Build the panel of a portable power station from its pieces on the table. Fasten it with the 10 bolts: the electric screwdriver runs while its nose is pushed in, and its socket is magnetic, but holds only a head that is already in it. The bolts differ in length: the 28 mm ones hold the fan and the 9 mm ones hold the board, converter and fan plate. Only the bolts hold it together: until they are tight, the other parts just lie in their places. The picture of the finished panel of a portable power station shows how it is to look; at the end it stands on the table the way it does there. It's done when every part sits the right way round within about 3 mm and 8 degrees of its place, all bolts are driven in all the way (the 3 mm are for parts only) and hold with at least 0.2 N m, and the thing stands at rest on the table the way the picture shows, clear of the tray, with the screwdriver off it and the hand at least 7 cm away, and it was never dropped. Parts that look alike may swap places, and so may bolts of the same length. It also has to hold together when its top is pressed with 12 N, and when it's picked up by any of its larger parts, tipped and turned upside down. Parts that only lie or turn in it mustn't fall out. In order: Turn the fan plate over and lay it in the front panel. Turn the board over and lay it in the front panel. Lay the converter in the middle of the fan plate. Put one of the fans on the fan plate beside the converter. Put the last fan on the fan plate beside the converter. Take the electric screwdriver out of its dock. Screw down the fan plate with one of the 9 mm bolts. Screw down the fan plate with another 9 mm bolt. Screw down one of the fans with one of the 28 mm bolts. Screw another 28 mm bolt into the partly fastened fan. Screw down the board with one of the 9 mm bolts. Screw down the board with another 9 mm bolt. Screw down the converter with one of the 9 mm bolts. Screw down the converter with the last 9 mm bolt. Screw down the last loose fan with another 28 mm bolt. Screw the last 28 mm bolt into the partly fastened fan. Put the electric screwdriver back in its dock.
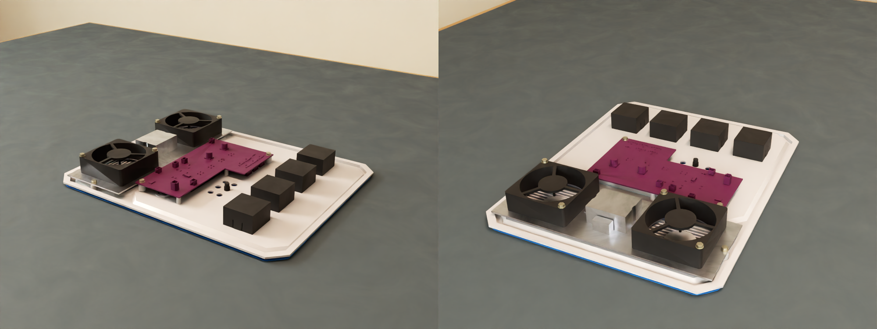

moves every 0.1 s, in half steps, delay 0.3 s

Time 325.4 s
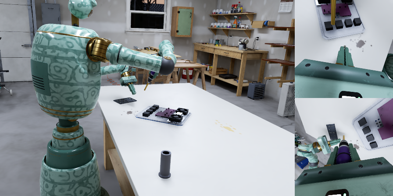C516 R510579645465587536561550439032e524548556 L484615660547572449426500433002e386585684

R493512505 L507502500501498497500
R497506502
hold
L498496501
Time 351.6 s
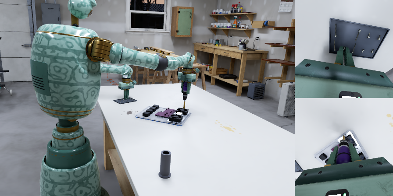C516 R565604640500600501571500430032e518548585 L463637702501600500418501442006e392573691

R496458501 L500492500
R491456501502500499500 L499482498
R479458502509500499500 L495468489499500498500
R465460502514498500500 L487458475495500496500
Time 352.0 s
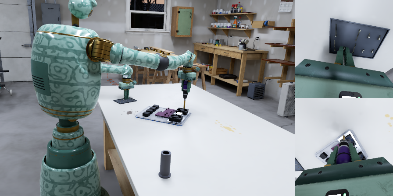C516 R565600640501600501571500430032e519547584 L464637702501600500418501442006e392573691

R445468504517498500500 L476454451487500492500
R430474507521498503500 L468454432482502488500
R419476509523496506500 L466452419478502486500
R417474506524496510500 L472452413477502484500
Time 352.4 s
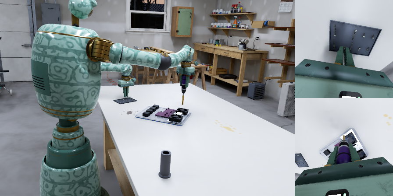C516 R561592640502600507572503430032e522546576 L463631700503600499418502442006e389572693

R414476505519496514500 L483454408473500482500
R412478507517496518500 L496458406469498480500e467524494
R412480509515496521500 L518464410464496476500
R414480508511498524500 L543470417463494474500
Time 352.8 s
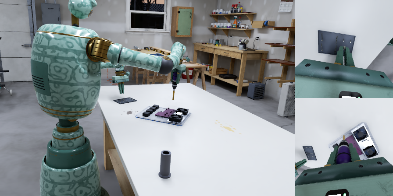C516 R545587642499597523573517434032e523549563 L456621684514598485418503443006e377573698

R415480507508500526500 L566484438466492475500
R417482503505500528500 L585498461470490477500
R429490505504500527500 L596508481475488481500
R442496508503500522500 L599514495479486483500e555524450
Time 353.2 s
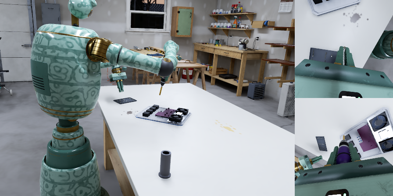C516 R529583643487594532571532438032e523550557 L458614667528590466420502441006e373579695

R460506508500500514500 L592520503484486487500
R474514508500500507500 L582522507488488489500
R484518509 L561516507492490491500
R488516508 L538510506
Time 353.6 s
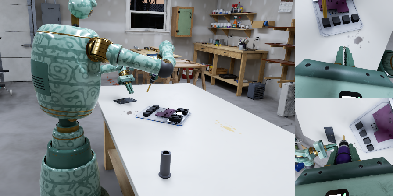C516 R511581645468588536563548439032e523552557 L479614660544574450425500434006e384585686

R491510504 L518504505501496497500
R497506502
hold
hold
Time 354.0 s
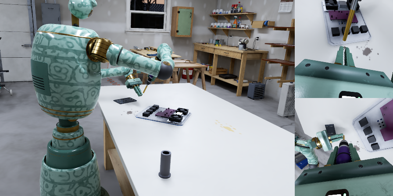C516 R507585647465587536562550439032e522554558 L493618661552568447429499429006e393585679

L500498500
hold
hold
hold
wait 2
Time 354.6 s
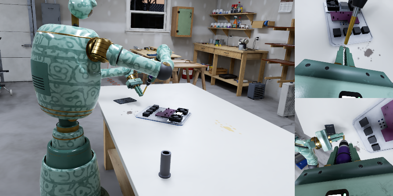C516 R507586648466587536562550439032e522555558 L494618661552568448430500429006e393584679

hold
hold
hold
R497498499
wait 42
R499496498
R501494497
hold
R502492496 L497500499
R502488496 L495502503
R502486496 L486502515508504504500
R504488495 L476502529514510510500
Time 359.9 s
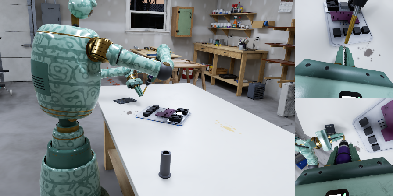C516 R507585647466587536562550439032e522555558 L494618661552568448430500429006e393584679

R504488495 L460504547524514517500
R504486495 L446508566531518525500
R504486495 L438516579538516530500
R504486495 L437524585540514531500
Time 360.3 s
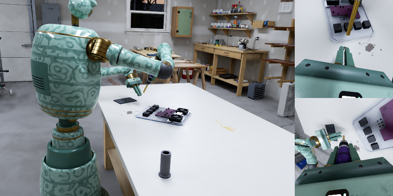C516 R508583647466587536562549439032e523554558 L491618665549572450428501431006e393583681

R504486495 L438530583540510531500
R503486493 L439534581539506532500
R501486494 L444536574535502530500
R502488496 L452534564532500526500
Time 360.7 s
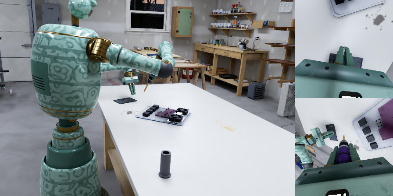C516 R509581646466587536562550439032e523552557 L477623683525592470419503441006e392576689

R502490496 L463526549525500519500
L475514531516500513500
R501494497 L485506517
L495502503504500502500
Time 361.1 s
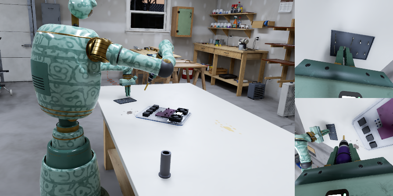C516 R510579645466587536562549439032e523551556 L466630698505600494418501443006e392572692

hold
hold
hold
hold
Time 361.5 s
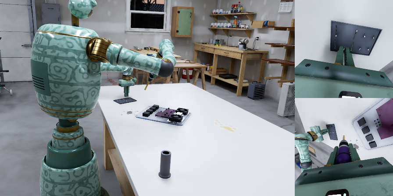C516 R510578644466587536562550439032e523551556 L464632701501600499418500443006e392572692

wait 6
L500502500
L500506500
L500512500500498500500
L500516500
L500516500
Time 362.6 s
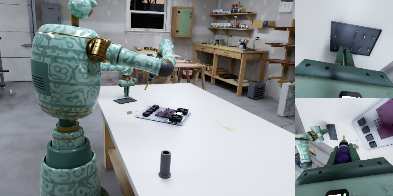C516 R510578644466587536562550439032e523551556 L464632701501600499418500443006e392572692

L500512500
L500508500
L499504498
L499502498
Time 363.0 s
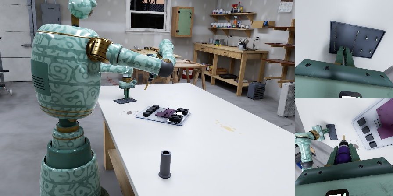C516 R510578644466587536562550439032e523551556 L464636701500600499418500442006e393573691

hold
hold
hold
hold
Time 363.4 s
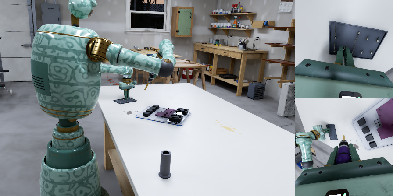C516 R510578644466587536562550439032e523551556 L464637701500600500418500442006e393573690

Le499510491
hold
L497500499500500500514
L500498500500500500506
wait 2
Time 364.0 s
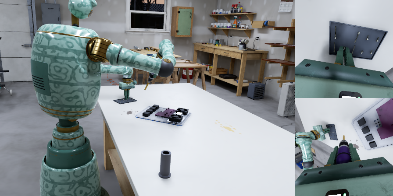C516 R510578644466587536562550439032e523551556 L464637701501600499418500442006e393575689

hold
hold
hold
L497492499
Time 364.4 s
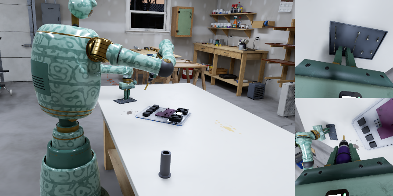C516 R510578644466587536562550439032e523551556 L464637701500600499418500442012e393574689

L497484499
L498478501502502499500
L498476504501502497500
L498478504
L497482502
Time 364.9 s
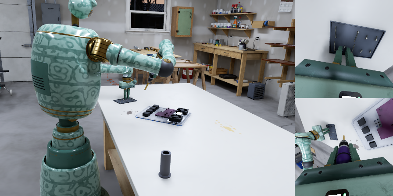C516 R510578644466587536562550439032e523551556 L464635701501600499418500442012e393574690

L498490501501498502500
L498496501
hold
hold
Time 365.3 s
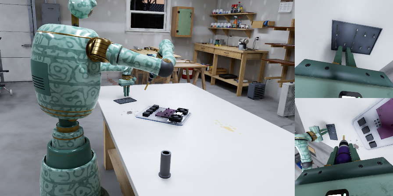C516 R510578644466587536562550439032e523551556 L464631702502600499418501443012e391573691

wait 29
L499502498
L499508498
L499516498498502501500
L499522498
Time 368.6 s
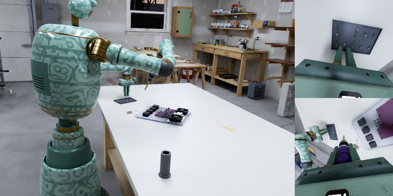C516 R510578644466587536562550439032e523551556 L464631702501600500418501442012e392573691

L499520498
L498516497
L499512498
L499508498
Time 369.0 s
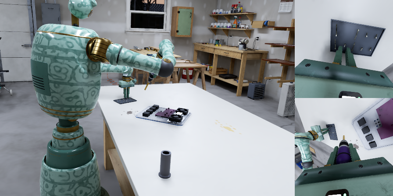C516 R510578644466587536562549439032e523551556 L464634702501600499418500443012e392574690

hold
L500500500
hold
hold
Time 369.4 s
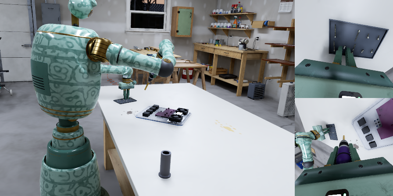C516 R510578644466587536562550439032e523551556 L464637702501600499418500443012e392575689

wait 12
L497500499500500500488
R498498501
hold
R498498501501500502500
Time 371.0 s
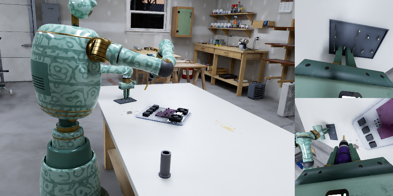C516 R510578644466587536562550439032e523551556 L464637702501600499418500443009e392575689

R497498499
hold
R499498498 L500498500
L500494500
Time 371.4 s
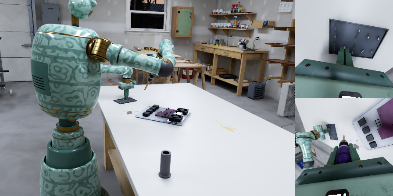C516 R510578645465587536561550439032e523551556 L463637702501600499418500443002e392575689

L499486498
L495476493e491502504
L493466486498500497500
L483460465493500493500
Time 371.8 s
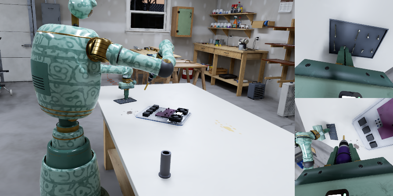C516 R510578645465586536561550439032e523551556 L464637702501600499418500443002e392575689

L473456446487502492500
L466456429483502490500
L466456422481502486500
L472458417477502484500
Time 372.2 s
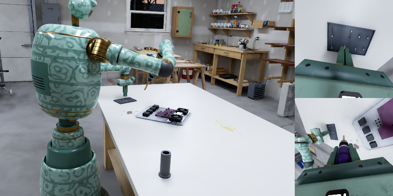C516 R510578645465586536561550439032e523551556 L461629697505600496418502443002e388575692

L483458415473500482500
L497460415469498480500
L514462418468498478500e483528482
L539470430467494477500
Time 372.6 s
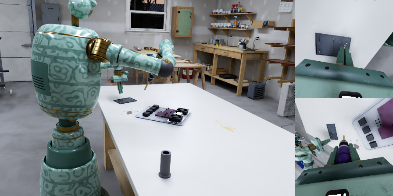C516 R510578645465586536561550439032e523551556 L455620680516597482417503444002e376578695

L561482444467492477500
L578494461471490479500
R500498500 L587504479475488481500
L592514493479486483500e551522451
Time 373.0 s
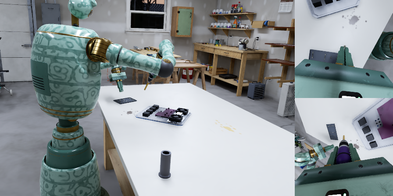C516 R510578645465587536561550439032e523551556 L460613664532587461420503440002e373583692

R497502499 L590520501484486487500
R494508502 L584522506488488489500
R490514507 L573518508492490491500
R490520510 L551514507494492495500
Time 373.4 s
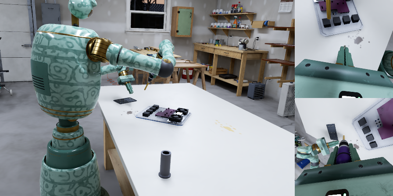C516 R510578645465587536561550439032e523551556 L479614660545574449425500434002e382588683

R488522511 L528508505498494497500
R490518510 L512502504
R492512506
hold
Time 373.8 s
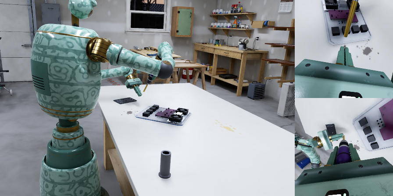C516 R508582646465587536561550439032e523553557 L492618661551568447429499430002e393587677

hold
L497498499
hold
L499500498
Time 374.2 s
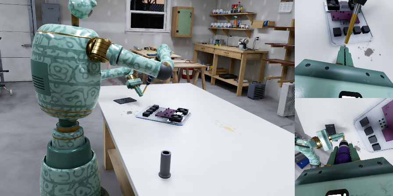C516 R507585648465587536561550439032e522555558 L493618662552568448430500429002e394587676

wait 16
R497500499
R498502501
R497504502 L500498500
R495506503
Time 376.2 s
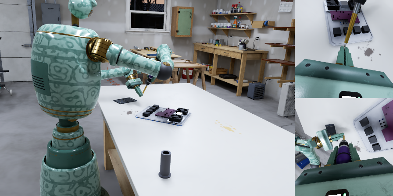C516 R507585648465587536561550439032e522555558 L493618662552568448430500429002e394587676

R493508505
R493508505 L497498499
R494508502
R494508502 L499496498499500498500
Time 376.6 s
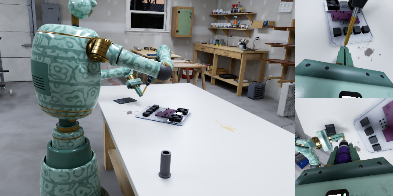C516 R507586648465587536561550439032e522556559 L493618662552568448430500429002e394587676

R495508503
R495510503
R495510503
R494508502
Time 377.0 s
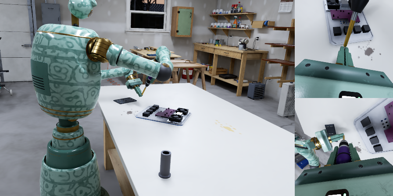C516 R506588649465586536561550439032e521557559 L493618662552568449430500429002e394587676

L502492496
hold
R498502501
R499498498
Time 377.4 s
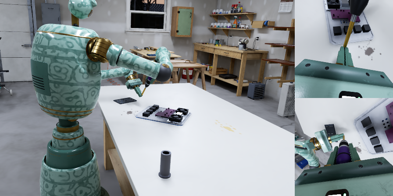C516 R505589650465586536561550439032e521557560 L493619662552568449430500428001e393587676

R501496497500500500500
hold
R499498498
hold
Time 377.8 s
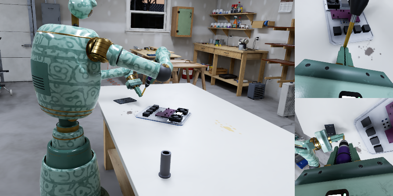C516 R505589650465586536561550439032e521557560 L493619662552568449430500429001e393587676

hold
hold
hold
hold
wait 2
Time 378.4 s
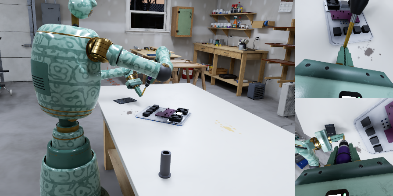C516 R505588649465586536561550439032e521557560 L493618662552568448430500429001e394587676

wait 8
L501496497499500498515
L501496497499500498512
hold
L498500501
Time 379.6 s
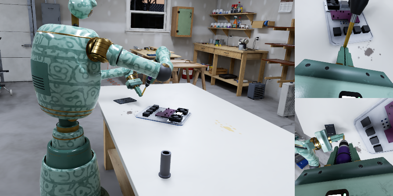C516 R505589649465586536561550439032e521557559 L493618662552568448430500429006e394587676

hold
hold
hold
hold
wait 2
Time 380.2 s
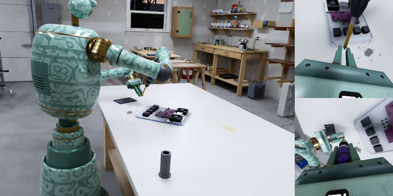C516 R505589649465587536561550439032e521557560 L493618662553567448430500429013e394587676

hold
hold
hold
hold
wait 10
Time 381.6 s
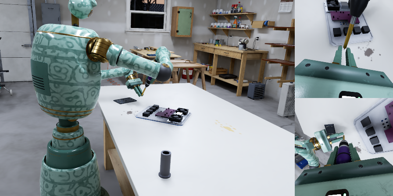C516 R505589649465587536561550439032e521557560 L493618662553567448430500429013e394587676

R500494500
R502490496 L498496501
R506484491 L495492503
R512482482499500498500 L493490505
R521484466497500495500 L490488507
R529488451495502493500 L487486509501502502500
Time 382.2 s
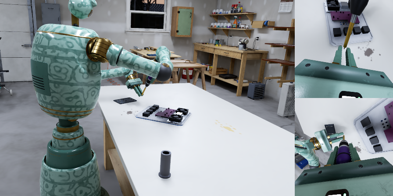C516 R506588649465587536561550439032e521557560 L493618662553567448430500429013e394587676

R535492435493502493500 L483486511504504502500
R540496424490502490500 L481488515507506503503
R545498421489500488500 L476496519511510505500
R550500420487500487500 L471500522515516507500
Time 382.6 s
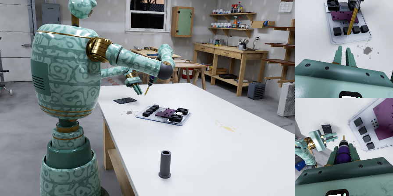C516 R511585641469589534563546437032e523553554 L491615664552568448429500429013e392586678

R551504419485502486500 L469506526520518511495
R554508417485500486500 L465512531525520515500
R554510417484500484500 L461516532527520518500
R554512417483500485500 L460520534530518519500
